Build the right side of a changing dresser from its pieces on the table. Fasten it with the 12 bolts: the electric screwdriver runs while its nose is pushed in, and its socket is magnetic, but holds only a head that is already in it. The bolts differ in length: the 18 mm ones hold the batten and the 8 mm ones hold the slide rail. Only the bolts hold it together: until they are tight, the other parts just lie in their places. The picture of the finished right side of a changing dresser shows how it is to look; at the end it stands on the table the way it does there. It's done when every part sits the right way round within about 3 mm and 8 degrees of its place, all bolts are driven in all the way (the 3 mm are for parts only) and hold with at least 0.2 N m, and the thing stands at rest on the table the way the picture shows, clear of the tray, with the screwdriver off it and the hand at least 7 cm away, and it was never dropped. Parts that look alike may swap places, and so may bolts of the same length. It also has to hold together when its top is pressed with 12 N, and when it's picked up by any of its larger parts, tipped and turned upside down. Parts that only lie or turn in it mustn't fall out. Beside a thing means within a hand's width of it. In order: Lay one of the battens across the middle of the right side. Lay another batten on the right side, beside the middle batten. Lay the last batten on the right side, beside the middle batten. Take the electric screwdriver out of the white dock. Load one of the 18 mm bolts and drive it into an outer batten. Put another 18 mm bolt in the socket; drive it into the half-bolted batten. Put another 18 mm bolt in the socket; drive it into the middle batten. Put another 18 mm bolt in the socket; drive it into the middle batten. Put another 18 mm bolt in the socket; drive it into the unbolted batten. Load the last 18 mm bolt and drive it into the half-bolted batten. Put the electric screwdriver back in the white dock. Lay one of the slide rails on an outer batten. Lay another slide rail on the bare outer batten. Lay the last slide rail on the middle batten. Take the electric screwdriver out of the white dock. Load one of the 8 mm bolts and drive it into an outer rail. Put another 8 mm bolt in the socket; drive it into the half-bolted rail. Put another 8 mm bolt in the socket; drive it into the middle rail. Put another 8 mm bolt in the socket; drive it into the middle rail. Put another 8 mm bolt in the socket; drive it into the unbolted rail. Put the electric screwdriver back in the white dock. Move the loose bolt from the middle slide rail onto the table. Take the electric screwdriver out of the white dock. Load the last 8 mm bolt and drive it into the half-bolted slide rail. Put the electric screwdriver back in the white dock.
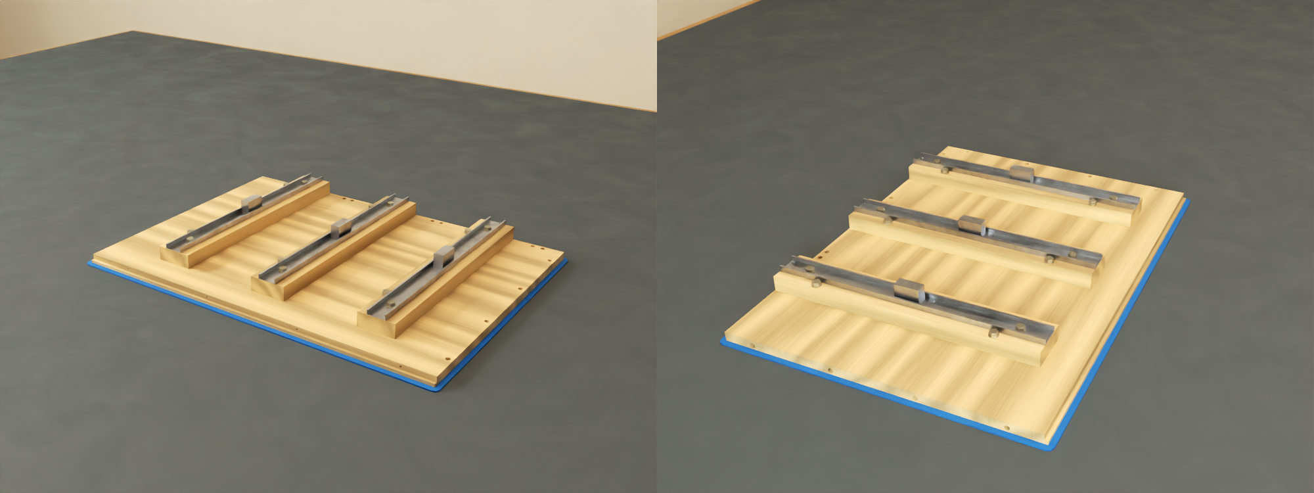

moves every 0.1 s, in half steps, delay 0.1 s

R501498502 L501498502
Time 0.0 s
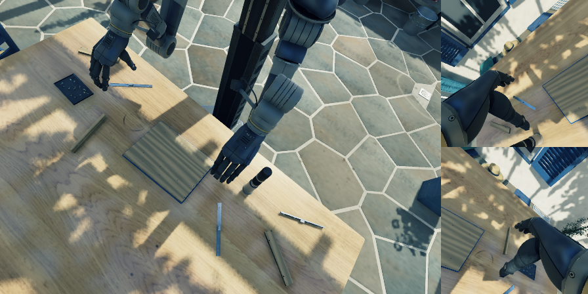C563 R442649374500600500436500423096t515488623i521606624m504606625r487607622l472604602e468663434 L529645308500600501564499577096t515512623i521394624m504394625r487393622l472396602e564661356

hold
R501500502
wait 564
Rm500497500
Ri498500500m500480498r500487501l500497502
Ri496500500m501453483r500460494l502476507
Ri495500500m502444459r502439468l506444494
Rm502461454r503449451l507439465
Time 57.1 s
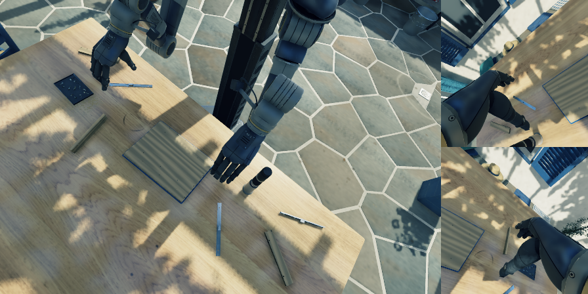C563 R442649374500600500436500423091t515488623i519606624m504583622r487590622l472597606e468663434 L529645308500600501564499577096t515512623i521394624m504394625r487393622l472396602e564661356

Ri498500500m501485467r502476453l504462454
Rr501495474l501490464
Rl500500488
Rl501500498
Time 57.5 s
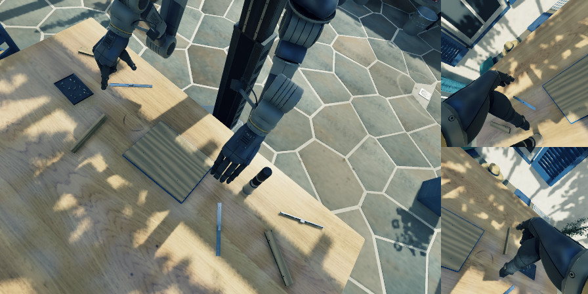C563 R442649374500600500436500423072t515488623i516605624m506544575r490540568l478538563e468663434 L529645308500600501564499577096t515512623i521394624m504394625r487393622l472396602e564661356

Rl501500498
Rl500501497 Li499500500m500507500r500502500
Li497500500m500533494r500520501l501508504
Rl500501499 Li495500500m501555473r501551487l503537506
Li495500500m502551457r502562458l507561486
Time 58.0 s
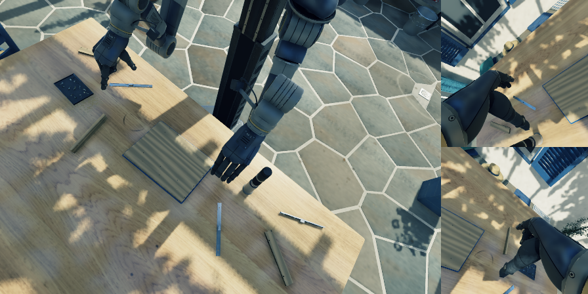C563 R442649374500600500436500423072t515488623i516605624m506544575r490540567l478539560e468663434 L529645308500600501564499577096t515512623i520394624m504405625r487399622l472397603e564661356

Lm502528461r502542447l506554460
Lr502516462l505527456
Lm501503491r501502486l501504474
Lm500501494r500500498l500500491
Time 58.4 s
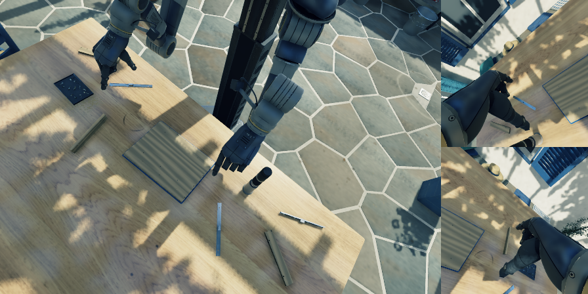C563 R442649374500600500436500423072t515488623i516605624m506544575r490540567l478539560e468663434 L529645308500600501564499577072t515512623i515395624m506456579r490460570l479462567e564661356

Lm500500496r500500498
Ll500500498
Lr500500498l500500498
Lr500500498 B500500501
Ll500500498
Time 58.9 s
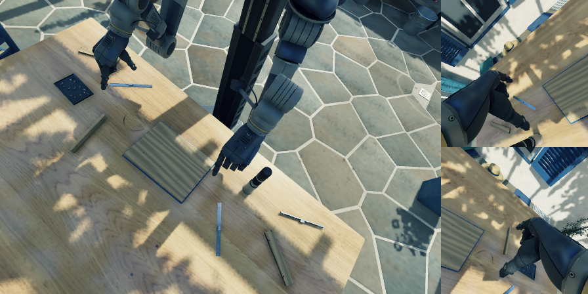C563 R442649374500600500436500423072t515488623i516605624m506544575r490540567l478539560e468663434 L529645308500600501564499577072t515512623i515395624m506457575r490460568l479462562e564661356

Lr500499499 B507501500
B519502500
Ll500499499 B529502500
B531502500
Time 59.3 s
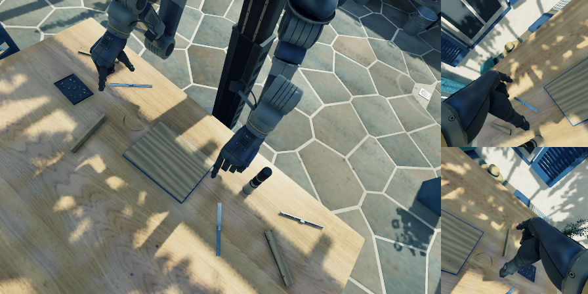C563 R440648370499600500436500423072t515488623i516605624m506544575r490540567l478539560e466663431 L527644305500600500564500577072t515512623i515395624m506457575r490460566l478462560e562661353

B524502500
B511502500
hold
hold
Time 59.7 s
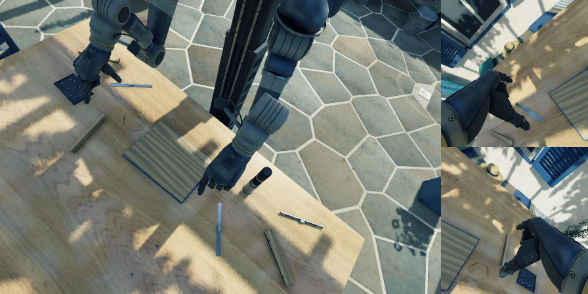C563 R434650361500600501436501423072t515488623i516606624m506544575r490540567l478539560e460663422 L520645295501600501564499577072t515512623i515395624m506457575r490460566l478461559e556661345

hold
hold
hold
hold
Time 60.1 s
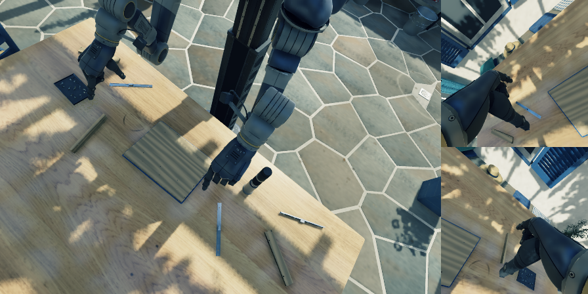C563 R435649363500600500436500423072t515488623i516606624m506544575r490540567l478539560e461663423 L522645298500600501564499577072t515512623i515395624m506457575r490460566l478461559e556661345

hold
hold
hold
hold
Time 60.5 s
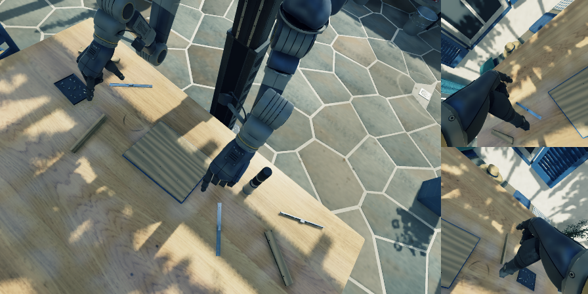C563 R435649363500600500436500423072t515488623i516605624m506544575r490540567l478539560e461663423 L522645297500600500564500577072t515512623i515395624m506457575r490460566l478461559e556661345

hold
hold
hold
hold
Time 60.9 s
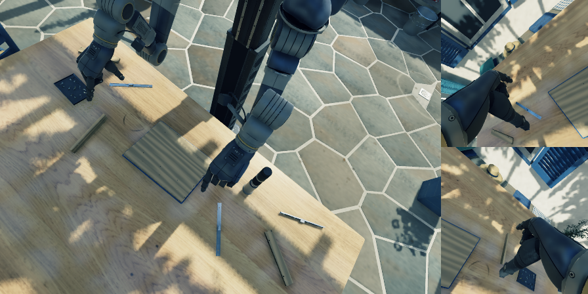C563 R435649362500600501436500423072t515488623i516606624m506544575r490540567l478539560e461663423 L521645297500600501564499577072t515512623i515395624m506457575r490460566l478461559e556661345

Rt500502501i500498501
R495502504500506500500t500510501i500490501
R487510505500514500500t500512501i500488501
R477526506500526500500t500513501i500488501
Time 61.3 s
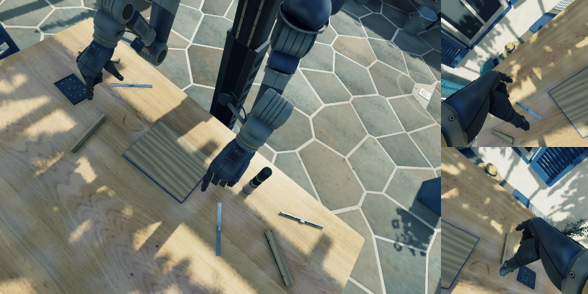C563 R434649363500600500433500425064t515492624i516598625m506544575r490540567l478539560e461663423 L522645297500600500564499577072t515512623i515395624m506457575r490460566l478461559e556661345

R465544508499542503500i499488500
R459564511499552503500t500504499i500487500
R457580509499556503500t500503498i500489500
R457588509499556503500t500508499i500488500
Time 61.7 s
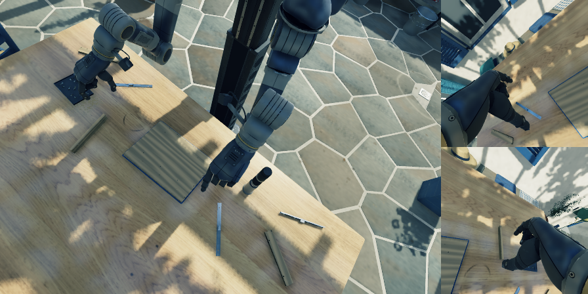C563 R427659364499600500415500447045t515504625i515584625m506544575r490540567l478539560e465666427 L522645297500600501564499577072t515512623i515395624m506457575r490460566l478461559e556661345

R458590509501556502500t500510500i500488500
R460590508501556502500t500511500i500489500
R462590507499554503500t500511500i500494500
R461592510499554503500t500510500i500497500
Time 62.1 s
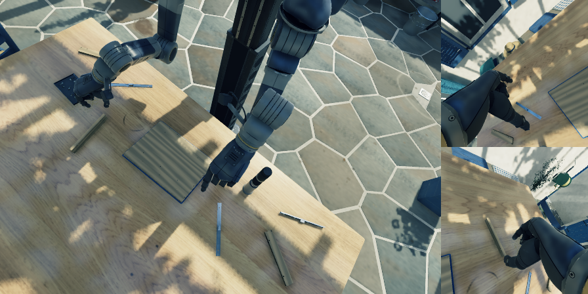C563 R416682366499600501400499492026t515515625i515569626m506544574r490540567l478539560e470668432 L522645297500600500564499577072t515512623i515395624m506457575r490460566l478461559e556661345

R459592511499556503500t500510500
R463584509499554503500t500505499i500491498m500500499r500501499
R467574508499548503500t501517496i502479494m501500497r500500497l501500497
R477554506499536503500t502522493i504475491
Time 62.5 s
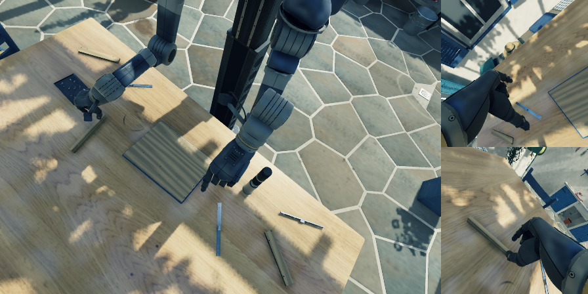C563 R408701368498600502406497533013t515526624i516563625m506544574r490540566l478539559e469667429 L521645297500600500564499577072t515512623i515395624m506457575r490460566l478461559e556661345

R487532505499522503500t499498501i499508502m500500501r500500501l500500501
R492514503t499490503r500500502l500500502
R499504503500502500500
hold
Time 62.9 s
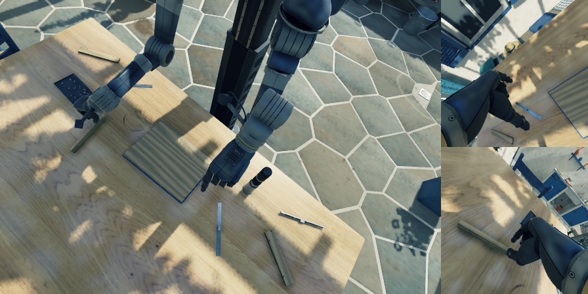C563 R405708368497600502411496546010t515529624i516564625m506544574r490540566l479539559e467666425 L522645297500600500564499577072t515512623i515395624m506457575r490460566l478461559e556661345

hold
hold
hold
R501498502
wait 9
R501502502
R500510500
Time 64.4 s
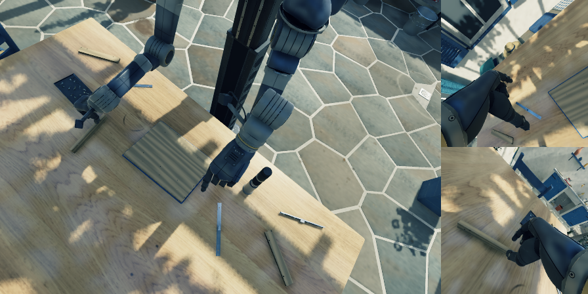C563 R405708368497600502411496546014t515526624i515567626m506544574r490540566l479539559e467665425 L522645297500600501564499577072t515512623i515395624m506457575r490460566l478461559e556661345

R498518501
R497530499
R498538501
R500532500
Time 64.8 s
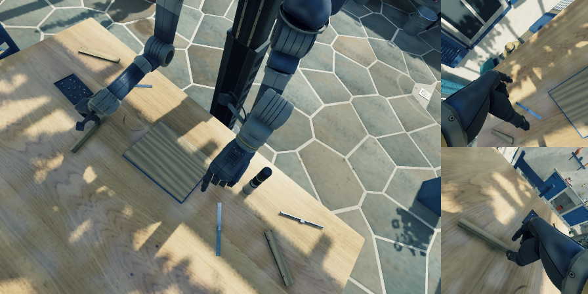C563 R404713368497600502411496546014t515526624i515567626m506544574r490540566l479539559e467665425 L522645297500600501564499577072t515512623i515395624m506457575r490460566l478461559e556661345

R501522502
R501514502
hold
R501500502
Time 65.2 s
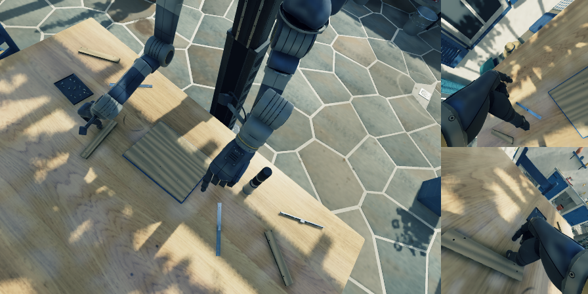C563 R404718368497600502411496546014t515526624i515567626m506544574r490540566l479539559e467665424 L522645297500600501564499577072t515512623i515395624m506457575r490460566l478461559e556661345

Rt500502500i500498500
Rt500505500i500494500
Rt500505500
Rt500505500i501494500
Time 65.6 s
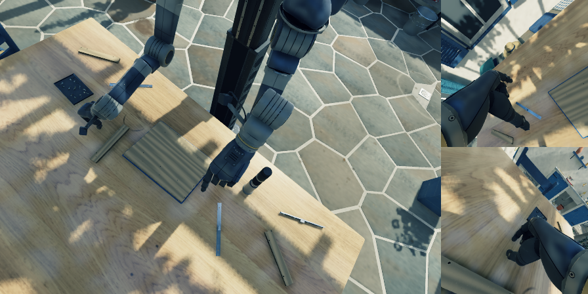C563 R404719368497600502411496546011t515528624i515565626m506544574r490540566l479539559e467665424 L522645297500600501564499577072t515512623i515395624m506457575r490460566l478461559e556661345

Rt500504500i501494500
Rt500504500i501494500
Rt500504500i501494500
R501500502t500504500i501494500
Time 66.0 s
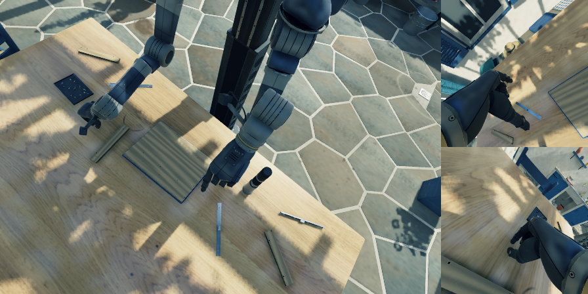C563 R404719368497600502411496546001t515534624i516557626m506544574r490540566l479539559e467665424 L522645297500600501564499577072t515512623i515395624m506457575r490460566l478461559e556661345

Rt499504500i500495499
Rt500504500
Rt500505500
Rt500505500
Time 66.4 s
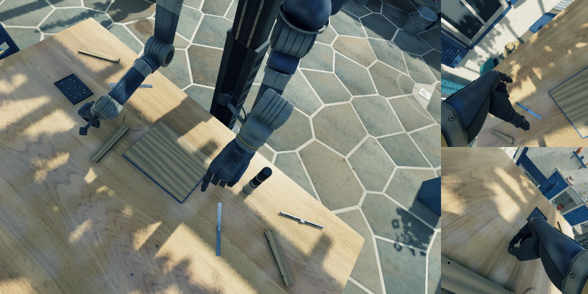C563 R404719368497600502411496546000t515538625i517551625m506544574r490540566l479539559e467665424 L522645297500600501564499577072t515512623i515395624m506457575r490460566l478461559e556661345

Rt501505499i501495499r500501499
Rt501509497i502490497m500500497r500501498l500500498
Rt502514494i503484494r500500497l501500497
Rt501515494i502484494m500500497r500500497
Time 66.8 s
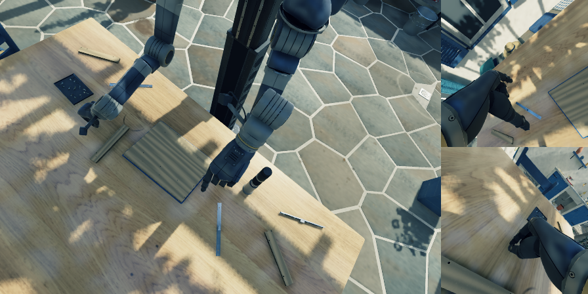C563 R404719368497600502411496546000t515541625i517552626m506544574r490540565l479539559e467665424 L522645297500600501564499577072t515512623i515395624m506457575r490460566l478461559e556661345

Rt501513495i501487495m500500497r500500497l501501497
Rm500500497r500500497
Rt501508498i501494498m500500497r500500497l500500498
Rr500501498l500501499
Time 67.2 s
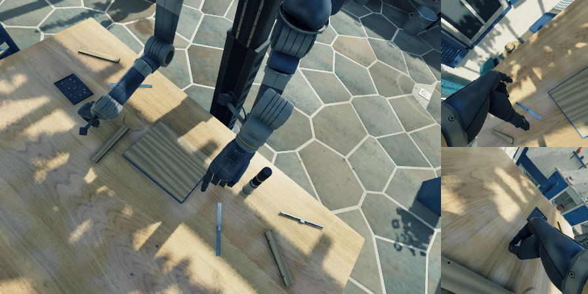C563 R404719368497600502411496546000t514540624i517550625m506544569r490540561l479540555e467665424 L522645297500600501564499577072t515512623i515395624m506457575r490460566l478461559e556661345

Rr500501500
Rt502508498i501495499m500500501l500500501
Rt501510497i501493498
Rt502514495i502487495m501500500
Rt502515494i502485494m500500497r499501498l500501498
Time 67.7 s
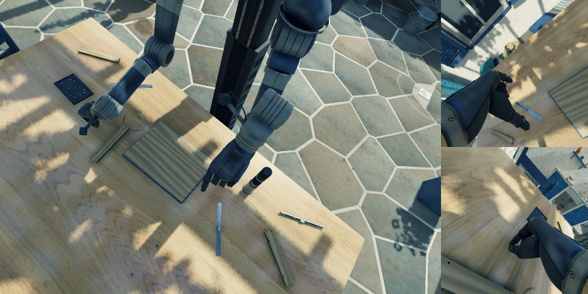C563 R404719368497600502411496546000t514541625i517551626m506544568r490541561l479540555e467665424 L522645297500600501564499577072t515512623i515395624m506457575r490460566l478461559e556661345

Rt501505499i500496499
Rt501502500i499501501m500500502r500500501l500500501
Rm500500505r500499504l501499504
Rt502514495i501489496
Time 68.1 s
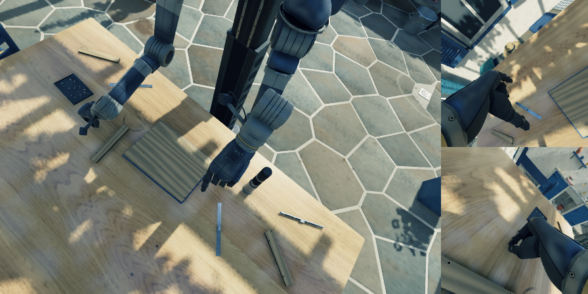C563 R404719368497600502411496546000t514540625i518551626m506544566r490542559l478541554e467665424 L522645297500600501564499577072t515512623i515395624m506457575r490460566l478461559e556661345

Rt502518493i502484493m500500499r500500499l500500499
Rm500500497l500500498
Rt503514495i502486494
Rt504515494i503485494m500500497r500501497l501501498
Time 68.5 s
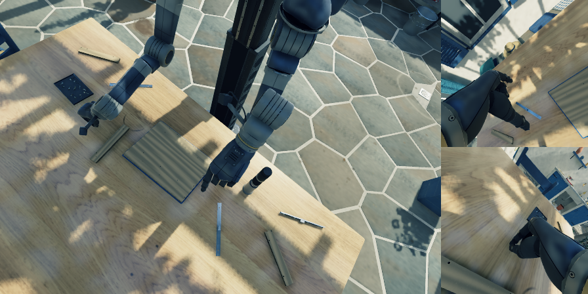C563 R404719368497600502411496546000t513542624i517551625m506544569r490541561l478540555e467665424 L522645297500600501564499577072t515512623i515395624m506457575r490460566l478461559e556661345

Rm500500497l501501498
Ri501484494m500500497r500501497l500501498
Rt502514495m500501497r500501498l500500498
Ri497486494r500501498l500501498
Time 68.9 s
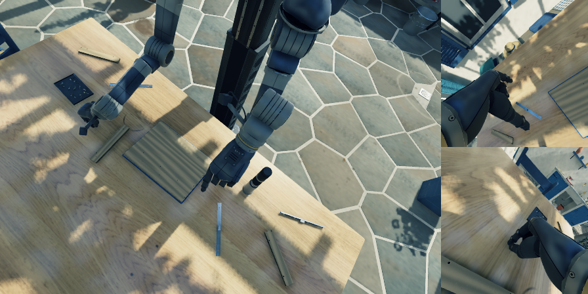C563 R404719368497600502411496546000t515544624i523550626m506544565r490542558l479541553e467665424 L522645297500600501564499577072t515512623i515395624m506457575r490460566l478461559e556661345

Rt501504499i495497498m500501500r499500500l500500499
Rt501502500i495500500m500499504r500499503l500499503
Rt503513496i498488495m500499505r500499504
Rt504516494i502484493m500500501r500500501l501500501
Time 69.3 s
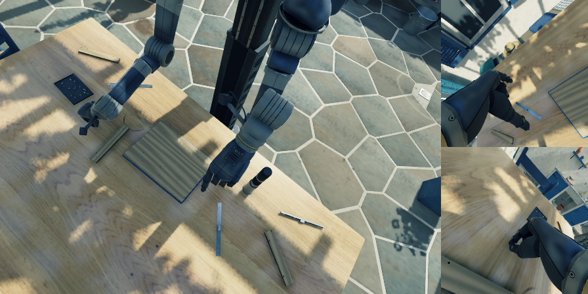C563 R404719368497600502411496546000t513542624i518552626m506545564r490542558l478541552e467665424 L522645297500600501564499577072t515512623i515395624m506457575r490460566l478461559e556661345

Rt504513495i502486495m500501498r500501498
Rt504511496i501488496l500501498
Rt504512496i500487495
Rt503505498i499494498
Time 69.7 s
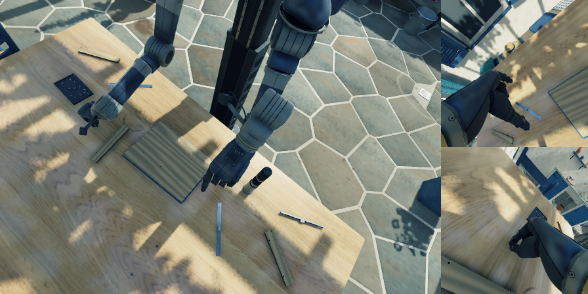C563 R404719368497600502411496546000t512543624i519551626m506545565r490542558l479541553e467665424 L522645297500600501564499577072t515512623i515395624m506457575r490460566l478461559e556661345

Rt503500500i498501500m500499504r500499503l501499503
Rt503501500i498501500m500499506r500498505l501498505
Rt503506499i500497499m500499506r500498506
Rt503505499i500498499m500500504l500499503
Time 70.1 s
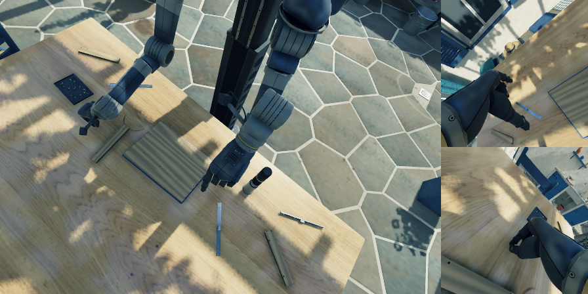C563 R404719368497600502411496546000t512540625i517550625m506544568r490541560l479540555e467665424 L522645297500600501564499577072t515512623i515395624m506457575r490460566l478461559e556661345

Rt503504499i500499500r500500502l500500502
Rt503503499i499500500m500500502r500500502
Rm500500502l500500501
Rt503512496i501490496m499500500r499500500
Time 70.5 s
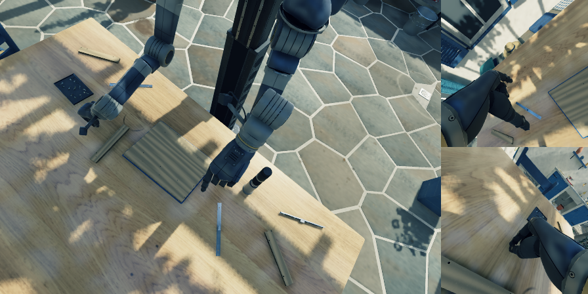C563 R404719368497600502411496546000t512540625i517551625m506544572r490540564l479539558e467665424 L522645297500600501564499577072t515512623i515395624m506457575r490460566l478461559e556661345

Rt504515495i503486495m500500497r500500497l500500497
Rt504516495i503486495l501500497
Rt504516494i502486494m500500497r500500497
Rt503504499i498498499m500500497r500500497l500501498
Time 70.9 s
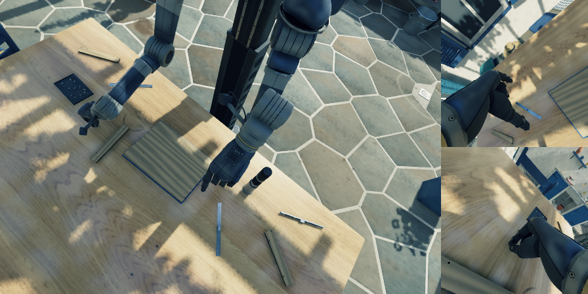C563 R404719368497600502411496546000t513543624i520550625m506544570r490540562l479539556e467665424 L522645297500600501564499577072t515512623i515395624m506457575r490460566l478461559e556661345

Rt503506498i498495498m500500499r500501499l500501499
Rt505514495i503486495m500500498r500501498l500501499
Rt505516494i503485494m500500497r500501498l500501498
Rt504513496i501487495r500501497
